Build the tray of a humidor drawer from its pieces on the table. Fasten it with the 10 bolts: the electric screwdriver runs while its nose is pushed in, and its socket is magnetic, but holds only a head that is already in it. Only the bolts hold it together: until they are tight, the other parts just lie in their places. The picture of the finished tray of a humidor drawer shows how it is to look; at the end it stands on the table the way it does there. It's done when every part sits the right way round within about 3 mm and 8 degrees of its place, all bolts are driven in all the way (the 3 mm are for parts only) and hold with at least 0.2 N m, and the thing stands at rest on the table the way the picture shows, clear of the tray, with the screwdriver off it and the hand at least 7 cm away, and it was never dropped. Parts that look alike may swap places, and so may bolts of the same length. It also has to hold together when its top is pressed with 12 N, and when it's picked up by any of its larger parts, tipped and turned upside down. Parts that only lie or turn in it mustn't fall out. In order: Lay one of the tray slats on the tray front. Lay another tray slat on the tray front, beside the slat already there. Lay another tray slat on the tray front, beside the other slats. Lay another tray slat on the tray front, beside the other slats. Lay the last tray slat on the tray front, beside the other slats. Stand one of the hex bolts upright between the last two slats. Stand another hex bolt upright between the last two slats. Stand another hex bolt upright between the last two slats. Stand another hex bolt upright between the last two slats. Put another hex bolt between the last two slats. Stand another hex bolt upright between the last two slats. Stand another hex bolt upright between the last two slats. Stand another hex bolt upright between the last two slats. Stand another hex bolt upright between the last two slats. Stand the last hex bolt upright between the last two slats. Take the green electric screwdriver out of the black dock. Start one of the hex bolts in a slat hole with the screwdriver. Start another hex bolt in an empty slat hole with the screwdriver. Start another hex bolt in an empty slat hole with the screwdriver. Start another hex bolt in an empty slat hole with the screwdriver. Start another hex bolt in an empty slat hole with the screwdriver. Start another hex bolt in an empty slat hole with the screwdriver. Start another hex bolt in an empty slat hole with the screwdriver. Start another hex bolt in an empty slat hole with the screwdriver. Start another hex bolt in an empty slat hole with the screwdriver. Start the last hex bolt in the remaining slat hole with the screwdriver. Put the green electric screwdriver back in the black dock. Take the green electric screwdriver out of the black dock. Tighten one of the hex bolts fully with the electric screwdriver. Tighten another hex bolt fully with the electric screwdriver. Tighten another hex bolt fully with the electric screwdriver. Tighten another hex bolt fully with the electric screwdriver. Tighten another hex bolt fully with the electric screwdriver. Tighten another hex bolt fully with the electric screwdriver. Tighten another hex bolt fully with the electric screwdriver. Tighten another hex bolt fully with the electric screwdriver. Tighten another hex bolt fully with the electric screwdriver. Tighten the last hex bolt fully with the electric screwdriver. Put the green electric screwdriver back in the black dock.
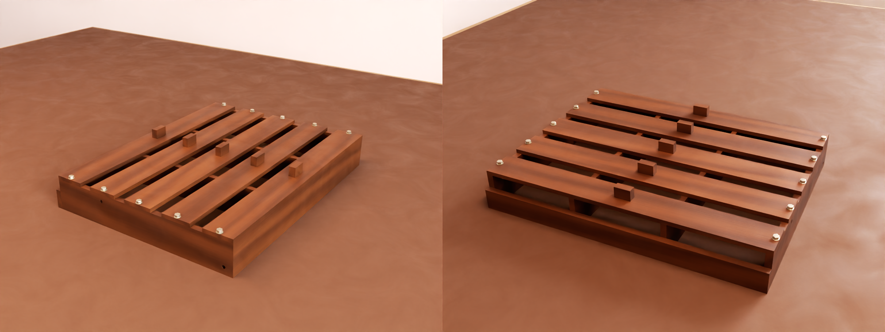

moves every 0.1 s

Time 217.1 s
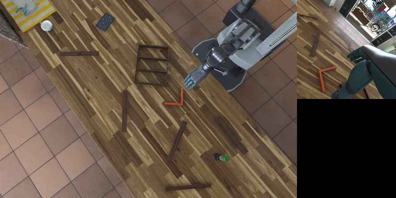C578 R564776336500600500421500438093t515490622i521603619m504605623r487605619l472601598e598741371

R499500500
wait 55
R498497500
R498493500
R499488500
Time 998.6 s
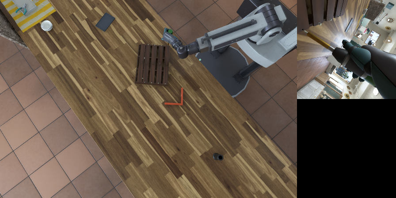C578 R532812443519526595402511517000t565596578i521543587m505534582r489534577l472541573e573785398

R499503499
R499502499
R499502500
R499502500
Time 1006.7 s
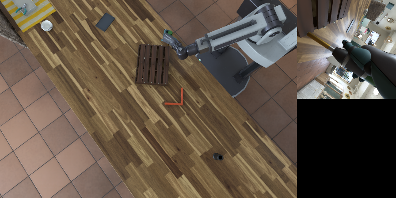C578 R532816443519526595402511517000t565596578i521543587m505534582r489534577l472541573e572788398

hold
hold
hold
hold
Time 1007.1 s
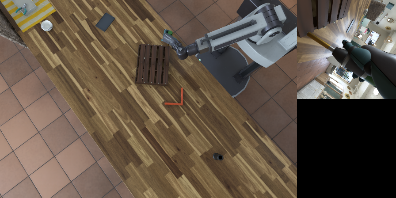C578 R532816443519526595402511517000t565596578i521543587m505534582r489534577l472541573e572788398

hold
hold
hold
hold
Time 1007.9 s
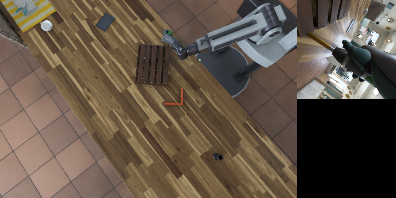C578 R532816443519526595402511517000t565596578i521543587m505534582r489534577l472541573e572788398

hold
hold
hold
hold
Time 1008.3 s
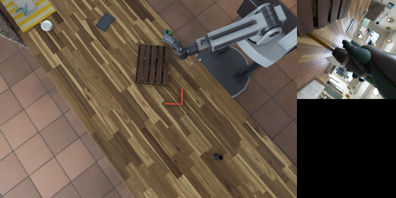C578 R532816443519526595402511517000t565596578i521543587m505534582r489534577l472541573e572788398

R498499499500500499500
R496499499501500497500
R493499498502500494500
R489499497503500490500
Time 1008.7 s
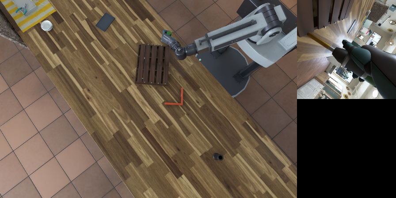C578 R530816442521523595403517517000t565596578i521543587m505534582r489534577l472541573e570788397

R486500496504500488500
R485501496504499486500
R484501495504499485500
R484502495505500485500
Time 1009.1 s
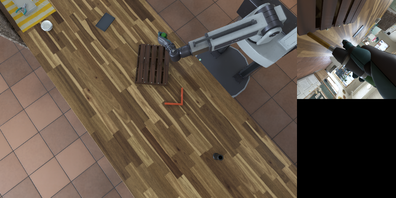C578 R524815441524512596408536518000t565597578i521543587m505534582r489534577l472541573e561789394

R486503496505500486500
R488503496504500488500
R491502497503500492500
R494499498502500495500
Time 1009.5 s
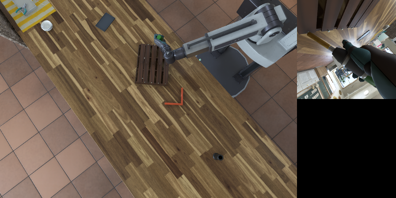C578 R520816439525504597415548521000t565596578i521543587m505534582r489534577l472541573e552791392

R497496499
R500494500500499502500
R503495501499500505500
R505496501498500506500
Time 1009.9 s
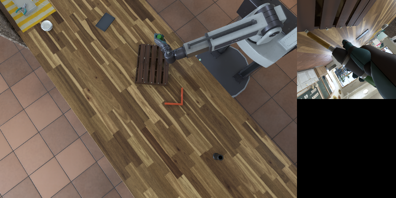C578 R520814439525504597413545521000t565596578i521543587m505534582r489534577l472541573e553790392

R507497502497500508500
R510496503496500510500
R513496503495500513500
R514496504494500516500
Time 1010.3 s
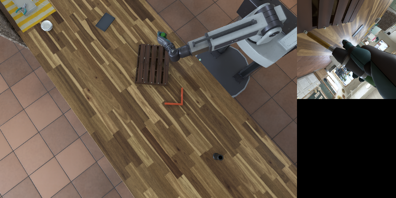C578 R525813441523514596407531518000t565596578i521543587m505534582r489534577l472541573e560788394

R514496504494500516500
R513496503495500513500
R511497502496500510500
R507498502497500507500
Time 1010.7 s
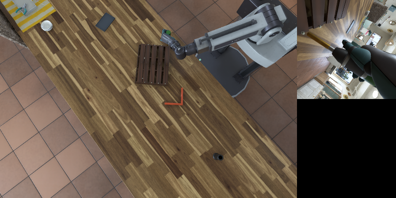C578 R530812442520525595402514516000t565596578i521543587m505534582r489534577l472541573e569786397

R504499501499500505500
R501499500
hold
hold
R500500500
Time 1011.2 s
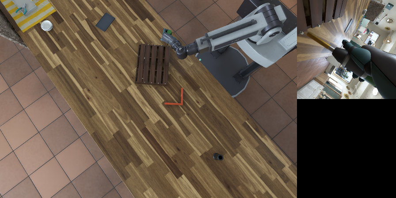C578 R531812442519526595402511516000t565596578i521543587m505534582r489534577l472541573e571786397

R500500500499500500500
hold
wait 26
R497498498
R492496496499499500500
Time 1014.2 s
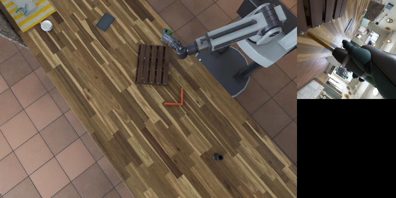C578 R530812442519526595402511516000t565596578i521543587m505534582r489534577l472541573e571785397

R485495492499497500500
R478495489500495500500
R471494486500494500500
R465493483500493500500
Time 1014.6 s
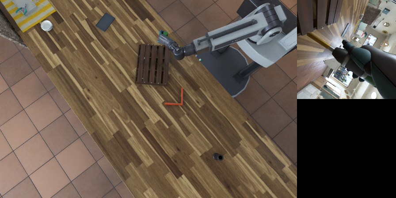C578 R521810438513526596401512511000t565596578i521543587m505534582r489534577l472541573e565784394

R462494480499491500500
R460496478499491500500
R459497478499491500500
R459498479500490500500
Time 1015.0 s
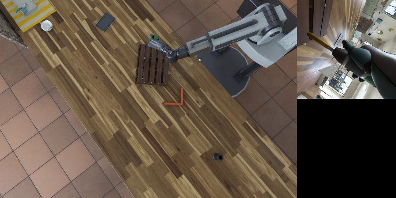C578 R504808429502526596401512499000t565596578i521543587m505534582r489534577l472541573e554783389

R461500480500490501500
R463502480499491501500
R468504482499492500500
R473507485500494500500
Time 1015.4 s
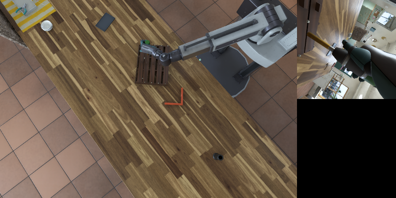C578 R488809421490526596402512487000t565596578i521543587m505534582r489534577l472541573e543784384

R482509491500496500500
R493510496
R499508499
R500504499499499500500
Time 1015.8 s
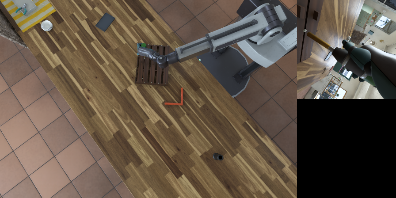C578 R484813418487526596402512484000t565596578i521543587m505534582r489534577l472541573e540788383

hold
R500499500
hold
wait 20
R500500500499501500500
